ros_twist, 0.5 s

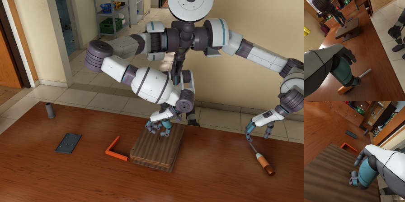R 580 -232 125, 1 -3 -100, -47 -88 3, 10, tips 24 37 133, 26 80 135, 9 54 93. L 651 270 116, 2 3 -100, 4 100 3, 62, tips 21 -17 153, 33 -99 154, 9 -99 154. Base. Camera 1517 -355 971, -82 8 -56, 11 99 -2

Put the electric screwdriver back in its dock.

right_twist: {linear: {x: 0.009, y: -0.107, z: 0.125}, angular: {x: 0.01, y: 0.01, z: 0.58}}
right_gripper: {position: 0.010}
right_thumb: {thumb_x: 0.000, thumb_y: 0.000, thumb_z: 0.000}
right_index: {index_x: 0.000, index_y: 0.000, index_z: 0.000}
right_middle: {middle_x: 0.000, middle_y: 0.000, middle_z: 0.000}
left_twist: {linear: {x: 0.129, y: 0.010, z: -0.016}, angular: {x: -0.05, y: 0.04, z: 0.14}}
left_gripper: {position: 0.062}
left_thumb: {thumb_x: 0.000, thumb_y: 0.000, thumb_z: 0.000}
left_index: {index_x: 0.000, index_y: 0.000, index_z: 0.000}
left_middle: {middle_x: 0.000, middle_y: 0.000, middle_z: 0.000}
cmd_vel: {linear: {x: 0.000, y: 0.000}, angular: {z: 0.000}}
